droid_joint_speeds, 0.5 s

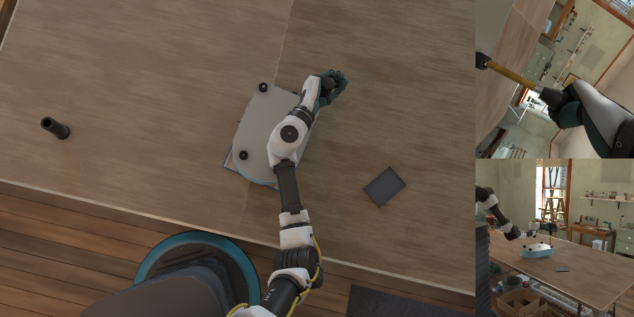R joints 9 31 75 -52 -44 5, 486 -610 257, 0 -98 -19, 100 0 1, 0, tips 16 43 122, 21 49 125, 5 45 122, -13 47 121, -27 59 109. Torso joints 444. Base. Camera 191 -241 1259, 18 -6 -98, -28 -96 0

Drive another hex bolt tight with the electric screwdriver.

[0.04, 0.02, -0.08, 0.00, 0.05, 0.02, 1.00, 0.000, 0.000, 0.000, 0.000, 0.000, 0.000, 0.000, 0.000, 0.000, 0.000, 0.000, 0.000, 0.000, 0.000, 0.000, 0.000, 0.000, 0.000, 0.000]
